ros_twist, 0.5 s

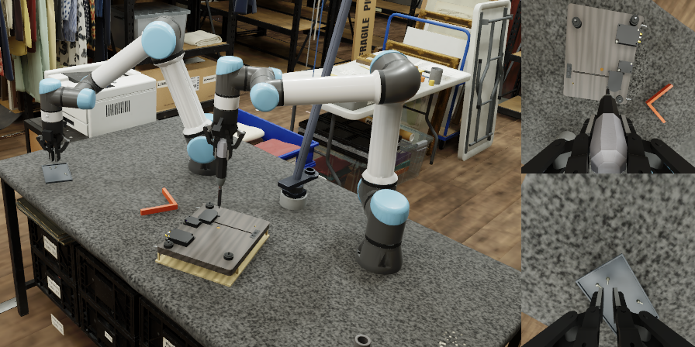R 545 -753 61, 1 -1 -100, -60 80 -1, 12. L 347 -38 294, 2 1 -100, 50 -87 1, 32. Camera 1482 1122 1032, -67 -59 -44, -69 72 9

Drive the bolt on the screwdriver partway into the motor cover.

right_twist: {linear: {x: -0.013, y: -0.010, z: -0.042}, angular: {x: 0.00, y: 0.00, z: 0.06}}
right_gripper: {position: 0.012}
left_twist: {linear: {x: -0.001, y: 0.000, z: -0.035}, angular: {x: 0.00, y: 0.00, z: 0.00}}
left_gripper: {position: 0.022}
